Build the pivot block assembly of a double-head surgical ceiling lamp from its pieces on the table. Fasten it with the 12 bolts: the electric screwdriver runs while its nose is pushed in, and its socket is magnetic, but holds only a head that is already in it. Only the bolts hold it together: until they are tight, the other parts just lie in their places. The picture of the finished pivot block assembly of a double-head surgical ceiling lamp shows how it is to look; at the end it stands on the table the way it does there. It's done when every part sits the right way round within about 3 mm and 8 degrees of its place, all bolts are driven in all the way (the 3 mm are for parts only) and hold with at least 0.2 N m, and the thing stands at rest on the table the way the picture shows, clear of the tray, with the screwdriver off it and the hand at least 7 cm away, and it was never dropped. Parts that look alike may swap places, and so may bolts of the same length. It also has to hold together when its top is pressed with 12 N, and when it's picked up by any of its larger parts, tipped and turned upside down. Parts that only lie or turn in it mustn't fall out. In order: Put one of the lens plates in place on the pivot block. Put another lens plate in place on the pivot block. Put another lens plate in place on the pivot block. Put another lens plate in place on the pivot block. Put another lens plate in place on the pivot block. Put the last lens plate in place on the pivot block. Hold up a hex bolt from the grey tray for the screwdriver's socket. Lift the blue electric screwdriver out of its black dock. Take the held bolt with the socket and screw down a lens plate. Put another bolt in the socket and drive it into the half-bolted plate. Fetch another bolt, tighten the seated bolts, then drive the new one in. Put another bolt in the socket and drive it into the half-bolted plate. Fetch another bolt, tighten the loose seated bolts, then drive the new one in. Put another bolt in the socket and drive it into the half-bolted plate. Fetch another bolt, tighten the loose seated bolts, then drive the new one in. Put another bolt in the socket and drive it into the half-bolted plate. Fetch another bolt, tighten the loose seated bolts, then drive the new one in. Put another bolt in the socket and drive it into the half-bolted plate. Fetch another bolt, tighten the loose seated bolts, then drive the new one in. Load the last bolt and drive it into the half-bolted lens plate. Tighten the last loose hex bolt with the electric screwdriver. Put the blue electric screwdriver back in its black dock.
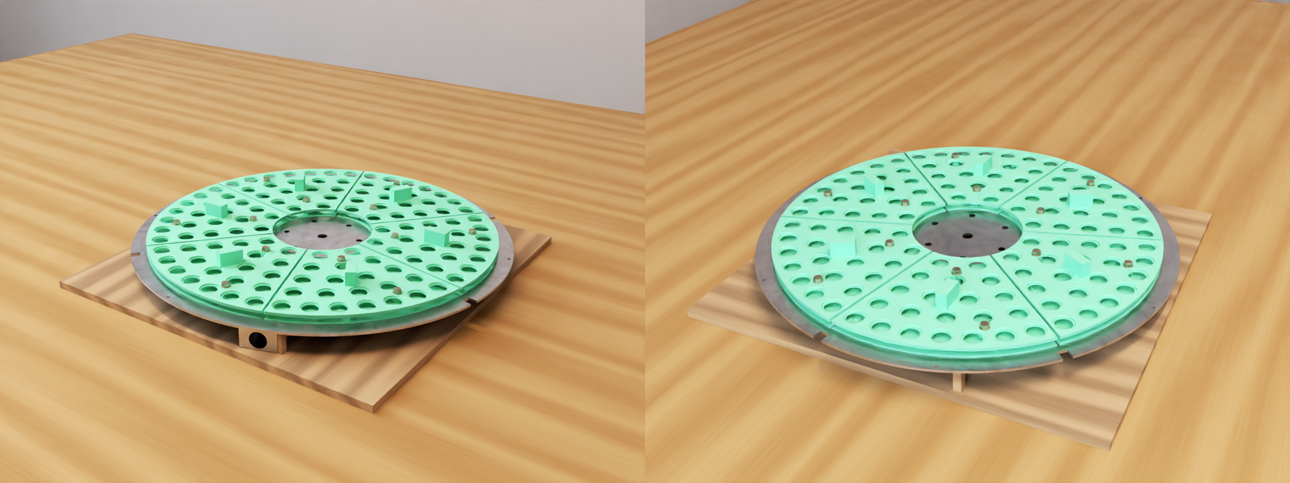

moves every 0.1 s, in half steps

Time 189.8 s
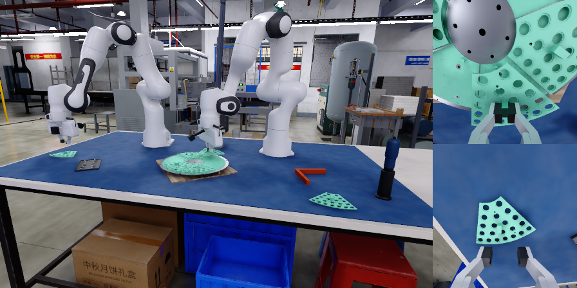C514 R304579558501600500589499455034e374442589 L492582533501600500458500591006e556439550

R481502507 L500522500
hold
hold
L502500500
hold
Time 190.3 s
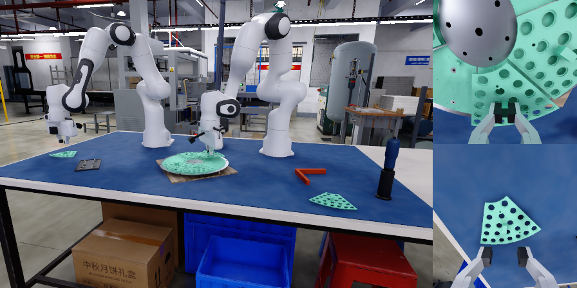C514 R303580559500600500589500455034e373443588 L492584533500600500458500591006e554441547

hold
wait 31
R500510500 L500502500
R500524498500502500500 L500506500
R500540500 L500510502
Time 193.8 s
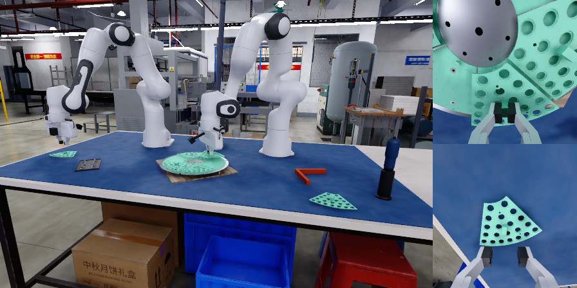C514 R303582558500600500589500454034e372444587 L492585533500600500458500591006e554441547

R498550500500502500500 L500510500
R500548500500502500500 L500508500
R500536500 L500506500
R499522502 L498504500
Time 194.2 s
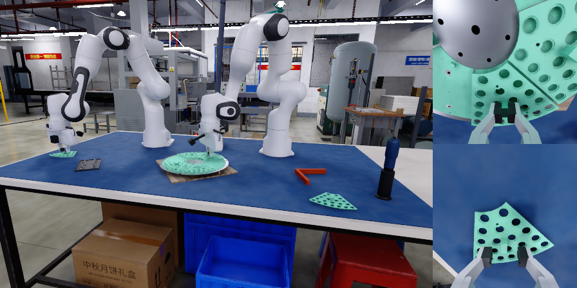C514 R302591558500600500588500453034e366450583 L492587533500600500458500591006e552442546

R500516502498500500466 L498504500
L500504500
R500502500 L500504500
hold
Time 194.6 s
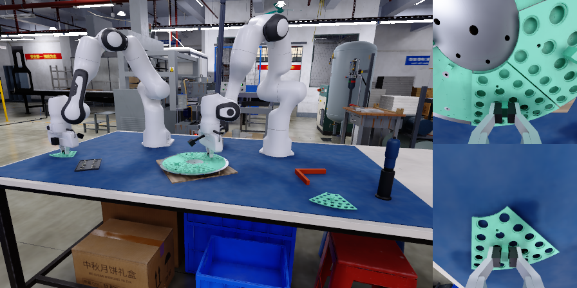C514 R303593559500600499588499453007e364451582 L492588533500600500458500591006e552443545

L500500500500500500514
L502500500500500500510
hold
hold
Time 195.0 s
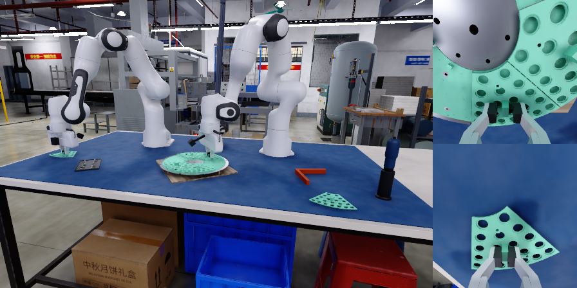C514 R303593559500600499588499453007e364451582 L492588533500600500458500591017e552443545

hold
hold
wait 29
R500488500 L500490500
R500472500 L500474500500500500517
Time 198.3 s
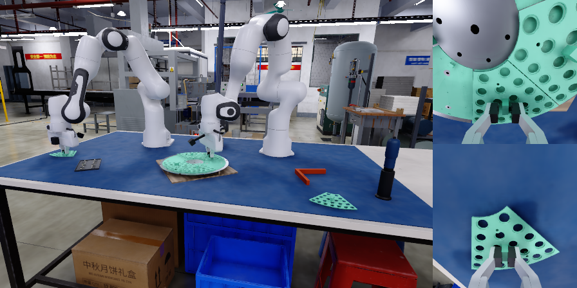C514 R303592559500600499588500453007e365451583 L492586533500600500458500591016e552443545

R501448498 L503458495
R503434497502500500500 L508450492
R515434486502496500500 L529460474500496500500
R537450475502490500500 L551478457500494498500
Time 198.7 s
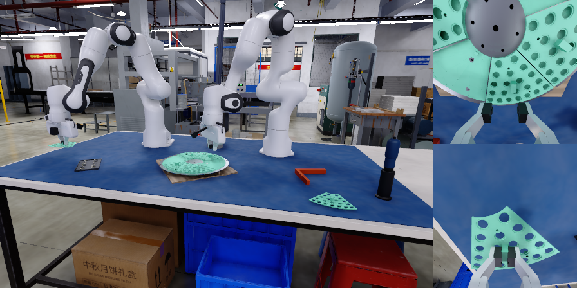C514 R305579556500600500589500455007e373443588 L496577529500600500456500590033e560437553

R559470457500486500500 L568494440501492498500
R575488443500482500500 L572498433502492500500
R583498437500478500500 L574500431500490500500
R585500436500478500500 L576502430498490499500
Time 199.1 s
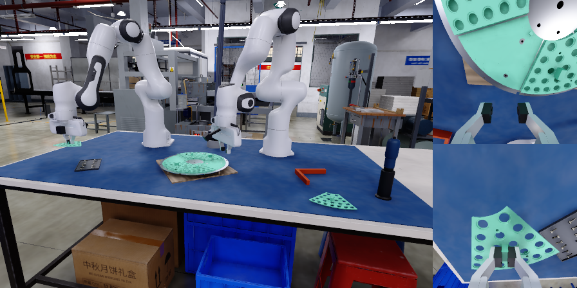C514 R321576544500600500595500468007e381440589 L511577514500600501451499587033e565435554

R586500438500478498500 L576502430498492499500
R586498438500478498500 L576502430500492500500
R587498444500478500500 L576502430500490500500
R590500447500476500500 L578502430500490498500
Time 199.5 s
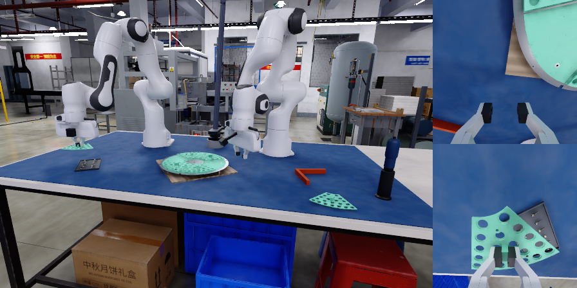C514 R340576531499600500599501484007e387438587 L527578499500600501446499584033e570435551

R592500453500476498500 L578502430500492498500
R595498460500478498500 L578502432500492500500
R598498464500478500500 L576502432498490500500
R601498465500476500500 L574502431498490499500
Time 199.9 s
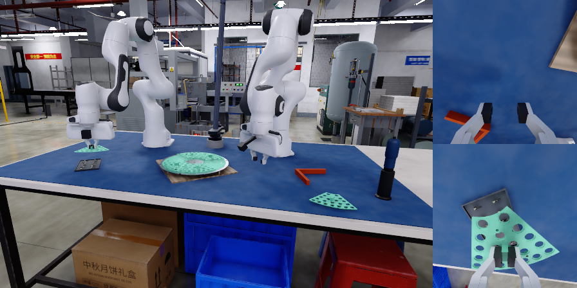C514 R358576522500600500600500499007e393437586 L542578485499600501441499581033e575437545

R601500467500476498500 L576502430500490498500e534512469
R602498469500476498500 L575502428500492498500
R602498469500478498500 L575502428500492500500
R602498469500478500500 L576502430498492500500
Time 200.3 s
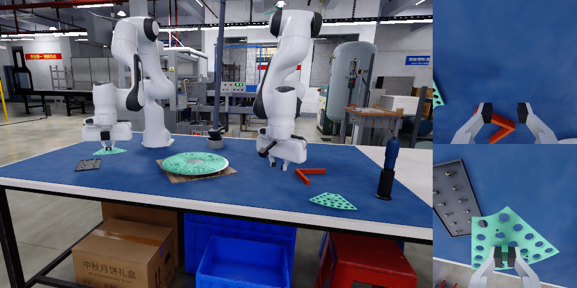C514 R383576514500600500598500519007e399437585 L560579467500600501436499577033e582440538

R602498471500478500500 L578502430498490500500
R601498474500476498500 L574502433500490500500
R601498474500478498500 L574502433500490498500
R603498475500478498500 L574502433498492499500
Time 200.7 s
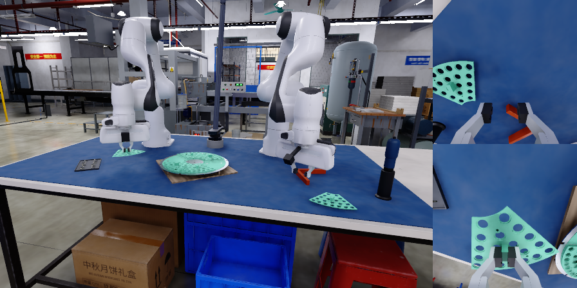C514 R405575508500600500594500535007e404438583 L576580452500600501431500572033e588444531

R605498475500478500500 L573502437498492500500
R603500475500478500500 L569502438500492500500
R603500477500478498500 L561502446500492498500
R604500481500480498500 L549502455
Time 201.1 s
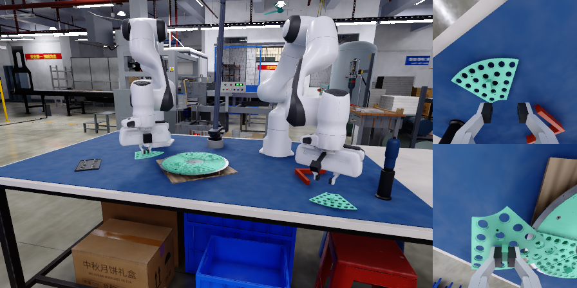C514 R427575502500600500587500550007e409440579 L590580440500600501427499568033e594449525

R604500487498480499500 L534500469498496500500
R604502497500480500500 L522500480
R604500506500480500500e537508493 L512498489
R606500513500480498500
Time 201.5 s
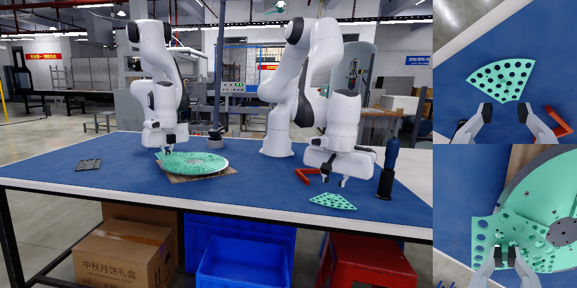C514 R450575501500600500578500562007e416442575 L594580436500600500426499567033e596452523

R605500518498480499500
R604502520500482500500
R604498520500482500500
R604498520500482498500 L500500500
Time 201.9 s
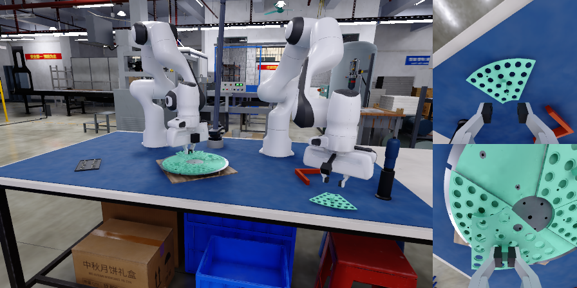C514 R473575505500600500569500572007e423444574 L594580436500600500426500567033e596452523

R600498521500482498500
R598498522500482500500
R584502517500484500500
R567508515500488498500
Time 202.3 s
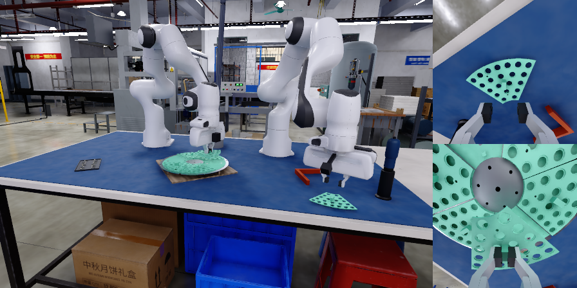C514 R492576509500600500559500581007e430448572 L594580436500600500426500567033e596452523

R544524510500494498500
R522540505500496500500
R504542501500498500500
R500528500
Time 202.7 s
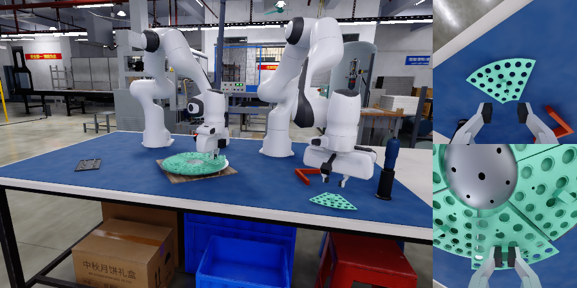C514 R497583510500600500557500582007e435453568 L594580436500600500426500567033e596452523

R500514500
hold
hold
hold
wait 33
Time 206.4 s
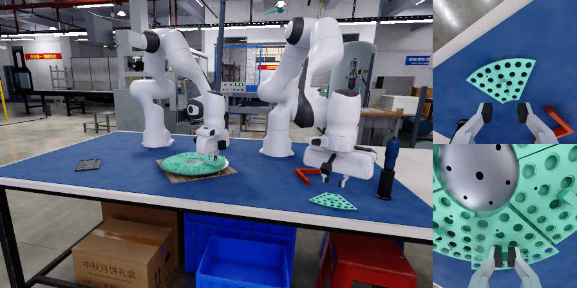C514 R497584510500600500557500582007e435454567 L594580436500600500426500567033e596452523

R500502500 L500510500
R502504500 L500522502500502500500
R502508500 L502538501
R502508500 L504548501500504498500
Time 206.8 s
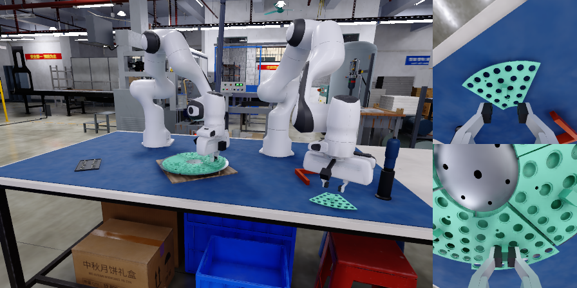C514 R497585510500600500557500582007e435454567 L594586436500600500427500568033e597454521

R500508500 L502548501
R500506500 L502536501
R500506500 L502522500
R500504500 L498516500500500500466
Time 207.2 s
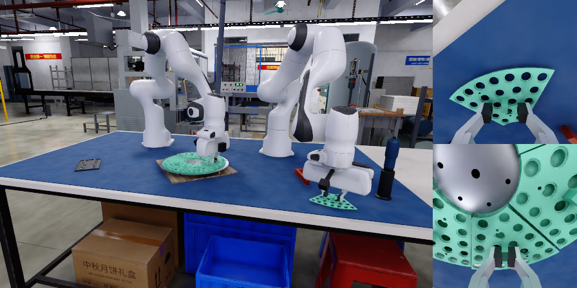C514 R497587510500600500557500582007e436455566 L595593436501600500427500569033e597459516

R500504500
R500504500 L500502500
hold
R500502500500500500514
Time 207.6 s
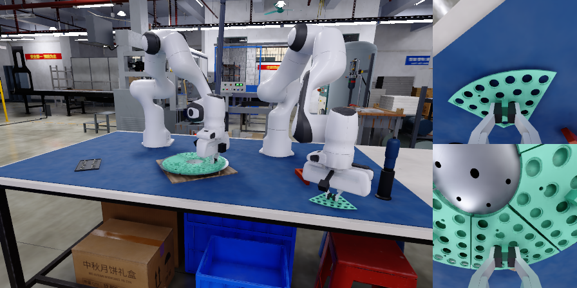C514 R497587510500600500557500582007e436455566 L595594436501600500427500569006e597459516

R500502500500500500510
hold
hold
R500498500
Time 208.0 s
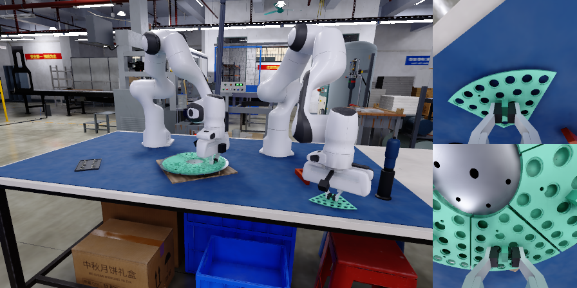C514 R497588510500600500557500582017e436456565 L595594436501600500427500569006e597459516

hold
hold
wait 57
R500490500 L500492500
R500474500500500500492 L500476500
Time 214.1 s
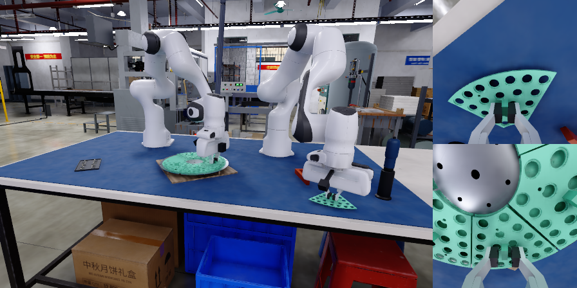C514 R497586510500600500557500582017e436455566 L595592436501600500427500569006e597459516

R494458499500502500500 L500452500
R486448501500504500500 L498434500
R461456501500508500500 L485434508500504500500
R433476502500512500500 L468446520500510502500
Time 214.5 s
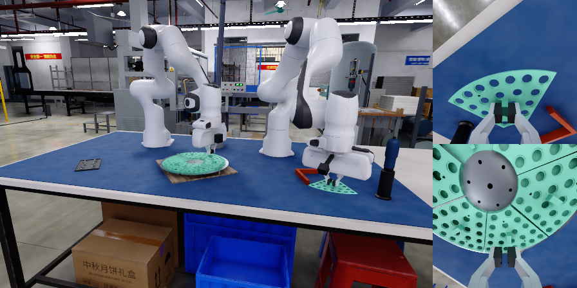C514 R491576510500600499561500579007e431449571 L592580437500600500429500570006e596452523

R408494502502516500500 L446466532500516500500
R400500502502518500500 L428486542502520500500
R393500501500520502500 L412498552502524500500
R391500502500520502500 L412500552500526500500
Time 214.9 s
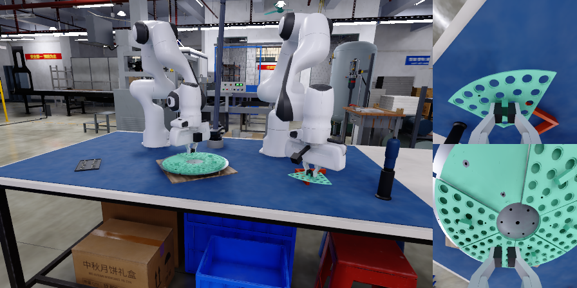C514 R469576511500600500571500570007e424443576 L577576447501600500441500581006e590446529

R393500501500520500500 L409500551500526500500
R393500501500520500500 L410502553502524501500
R396500503500520502500 L408498553500526502500
R394500503502520501500 L410498553500526500500
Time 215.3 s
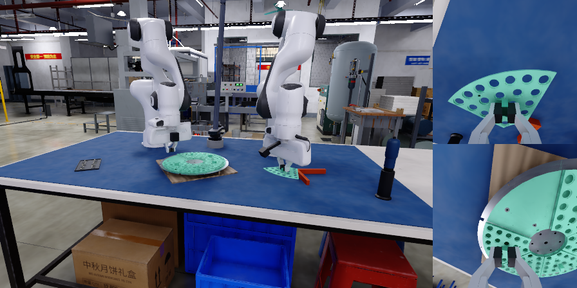C514 R449576512501600499580500560007e417439581 L560576458500600500455500590006e584442534

R394502503502520500500 L409498551500524500500
R396500503500520500500 L410500553502524501500
R394500503500520502500 L412500554502526501500
R393500501500520502500 L412500554500526500500
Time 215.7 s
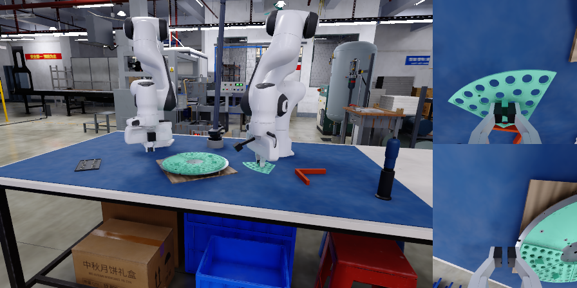C514 R423576513501600500589499546007e410437584 L538576471500600500475500597006e578440537

R391500502500520502500 L410498553500526500500
R393500501500520502500 L410498553500526500500
R394500503500520500500 L410500553500524502500e482502500
R394500503500520500500 L410500553500524502500
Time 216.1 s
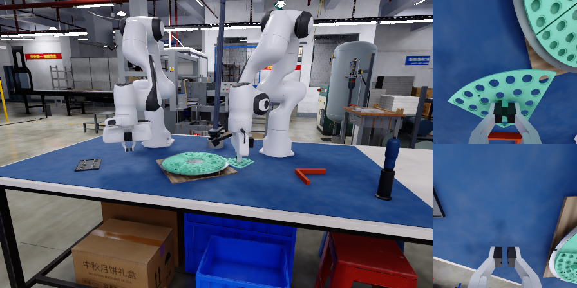C514 R400576514501600500595499532007e405437585 L519576483500600500494500600006e573440539

R393500501500520502500 L411500550500526500500
R394500503500520502500 L411500550500526500500
R396500503500520502500 L412500552502524501500
R396500503500520500500 L412500552502524501500
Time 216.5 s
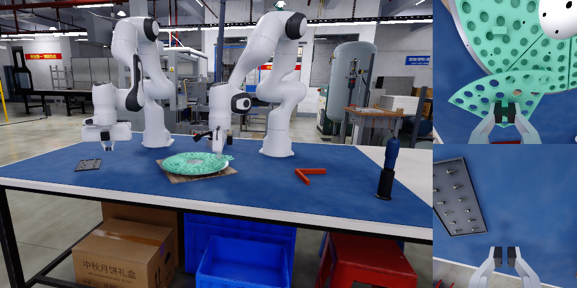C514 R380576515500600500598500520007e399437585 L502576493500600500511500599006e567441539

R398500502500520500500 L409500551500526500500
R400500502500520502500 L410500553500526500500
R409498499500518502500 L410498553500526502500
R420498501500514502500 L410500553500524502500
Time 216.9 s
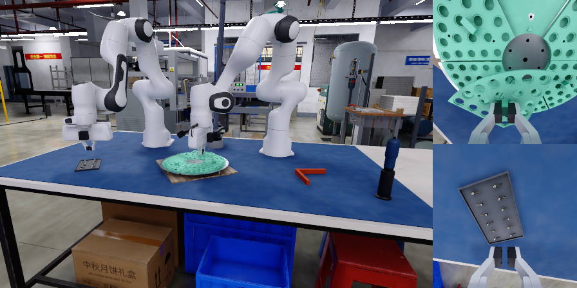C514 R356576516501600500600499504007e393439583 L481576506500600500532499595006e560444537

R441510502500510500500 L410500553498524500500
R464526503498508500500 L412500552500526500500
R484530500 L414498552500524502500
R494526499 L419498548500522502500
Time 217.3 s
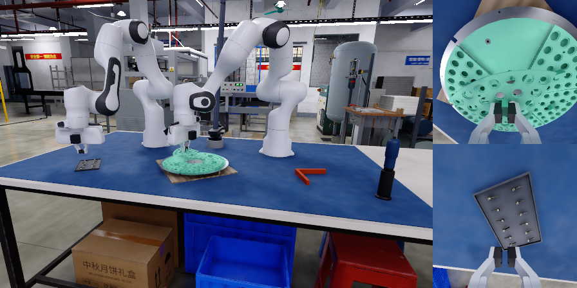C514 R349581516501600499600499500007e388442579 L462576518500600501549499587006e551449534

R498516500500510502500 L432502541498520500500
R500508502500524502500 L446508532498514500500
R502500500500546500500 L466522521500510502500
R502500500500568500500 L484536510
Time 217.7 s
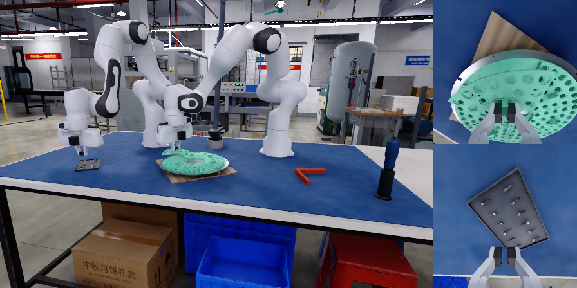C514 R349582517500600500598500481007e389443577 L452578524500600500557500582006e544454533

R500500498500580500500 L497540503
R500500500500582500500 L498530500
R500500500500582500500 L500516500
R502500500500580500500
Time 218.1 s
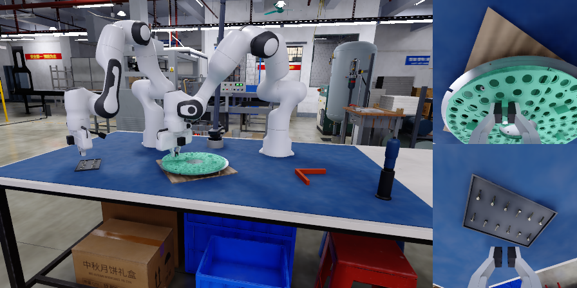C514 R349582517500600499563499422007e392443575 L452585524500600500557500582006e541458531

R500500500500568500500
R500500500500550500500
R500500500502530500500
hold
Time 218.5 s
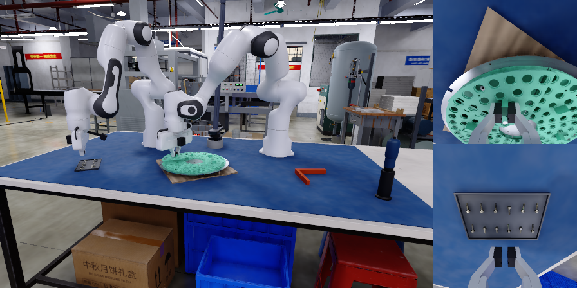C514 R349582517500600500533500406007e394444574 L452585524500600500557500582006e541458531

hold
hold
hold
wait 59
R502502500 L500502500
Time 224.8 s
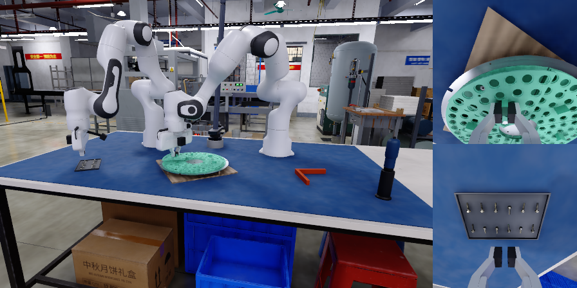C514 R349582517500600500534500406007e394444574 L452585524500600500557500582006e541458531

R511510502 L500508500
R519520504500498500500 L500512500
R528530504500496500500 L500510500
R532534503500494500500 L500506500
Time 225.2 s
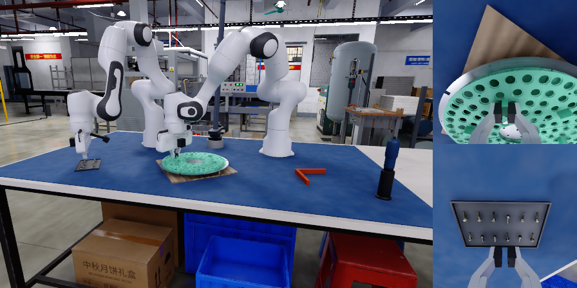C514 R352585517500600500535500406007e394445571 L452586524500600500557500582006e540459531

R528534504 L500504500
R517528504500498500500 L500504500
R507520502 L500504500
R502516500 L500504500
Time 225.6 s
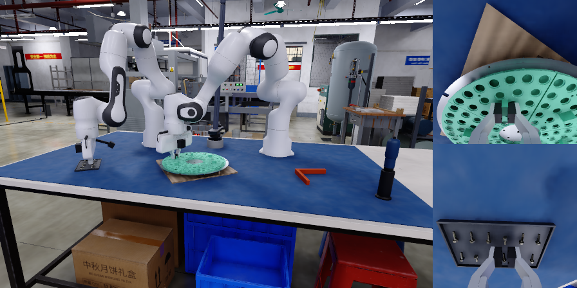C514 R357592517500600500537500407007e394448567 L452587524500600500557500582006e539460530

R500512498
R500508500 L500502500500500500514
R500506500 L500502500500500500510
hold
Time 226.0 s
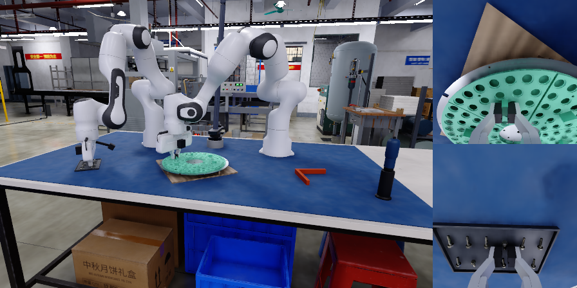C514 R357594517500600500537500407007e393449566 L452587524500600500557500582009e539460530

hold
hold
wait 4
R500502500
hold
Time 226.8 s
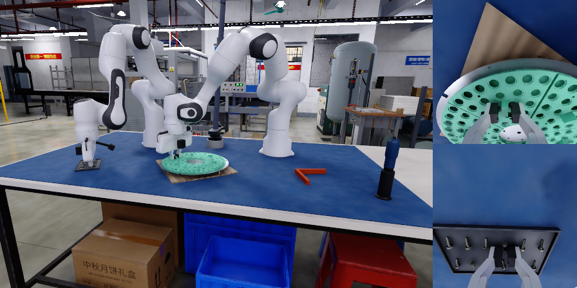C514 R357594517500600500537500407007e393450566 L452588524500600500557500582016e539460530

R500500500
hold
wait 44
R500500500500498500503 L500492502
R500500500500498500503 L500478502
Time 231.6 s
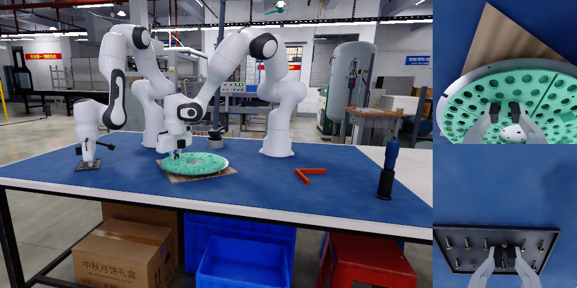C514 R357594517500600500538500407007e393450566 L452587524500600500557500582016e539460530

R500502500500500500503 L500464500
R502502501500502500497 L502456500
L500458500500500500540
R504502501 L502472500500500500540
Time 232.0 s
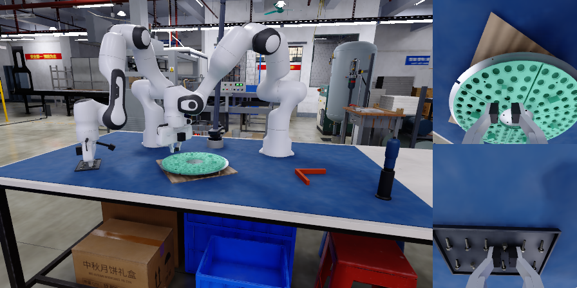C514 R357595517500600500537500407010e393450566 L452578524500600500557500582016e543455533

L511484495502498500540
R500504502 L528488487500492500540
R500500500 L498502500500500500530
L483506508
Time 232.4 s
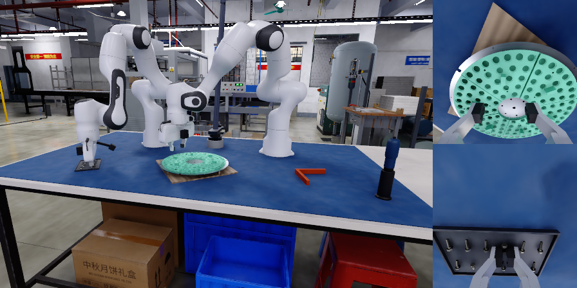C514 R357595518500600500537500407004e393450566 L454576523499600500556500583056e545452534

hold
L500498498
hold
hold
